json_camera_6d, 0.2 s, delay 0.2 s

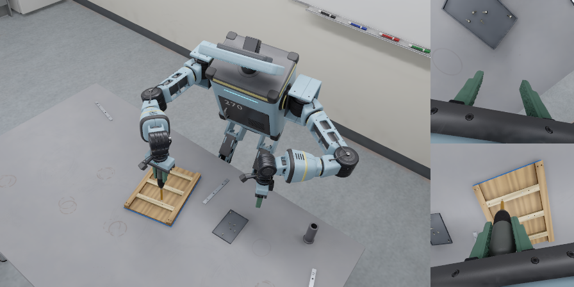R -222 137 1615, -6 71 70, -88 -38 30, 31. L 184 230 1671, -7 71 70, 15 -69 71, 63. Base. Camera 2212, 7 -71 -70
{"right": {"position": [-0.222, 0.137, 1.615], "rotation": [-0.479, 0.594, -0.647, -0.875, -0.377, 0.302], "gripper": 0.031}, "left": {"position": [0.184, 0.230, 1.671], "rotation": [-0.985, -0.159, 0.059, 0.154, -0.688, 0.709], "gripper": 0.063}, "base": [0.000, 0.000, 0.000]}

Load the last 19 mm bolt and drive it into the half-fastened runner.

{"right": {"position": [-0.222, 0.136, 1.614], "rotation": [-0.478, 0.594, -0.647, -0.876, -0.376, 0.302], "gripper": 0.000}, "left": {"position": [0.184, 0.230, 1.671], "rotation": [-0.985, -0.160, 0.059, 0.154, -0.688, 0.709], "gripper": 0.059}, "base": [0.000, 0.000, 0.000]}
